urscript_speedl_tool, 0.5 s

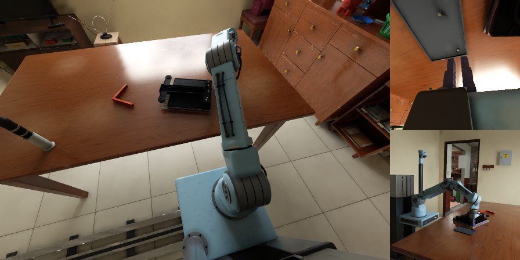R 162 557 759, 0 100 0, -100 0 -9, 11. Base. Camera 613, 0 84 54, 100 0 0

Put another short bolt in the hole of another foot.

speedl(in_tool([0.000, 0.002, 0.037, 0.00, 0.00, -0.02]), a=5)
rq_move(217)
set_base([0.000, 0.000, 0.000])
